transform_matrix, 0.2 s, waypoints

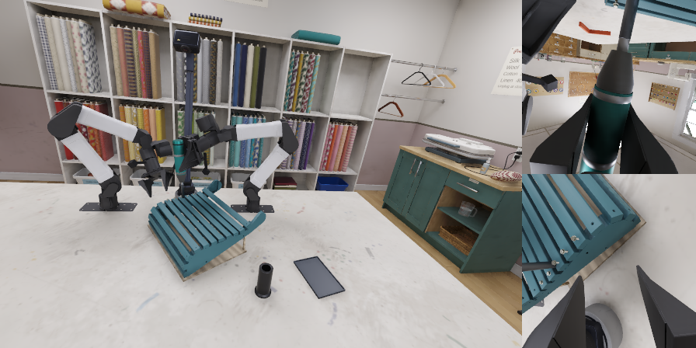R 113 -94 104, 49 39 -78, 7 -91 -42, 62. L 140 -7 218, 62 -72 -30, 77 63 6, 37. Camera 990 135 556, -91 18 -37, 15 98 11
right matrix: 0.870 0.068 0.488 0.113 -0.151 -0.906 0.395 -0.094 0.469 -0.417 -0.778 0.104; gripper: 0.062
left matrix: -0.142 0.770 0.622 0.140 0.267 0.635 -0.725 -0.007 -0.953 0.064 -0.296 0.218; gripper: 0.037

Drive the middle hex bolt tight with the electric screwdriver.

right matrix: 0.870 0.069 0.488 0.113 -0.150 -0.906 0.396 -0.094 0.469 -0.418 -0.778 0.104
left matrix: -0.140 0.769 0.624 0.140 0.268 0.636 -0.723 -0.007 -0.953 0.066 -0.295 0.218; gripper: 0.027
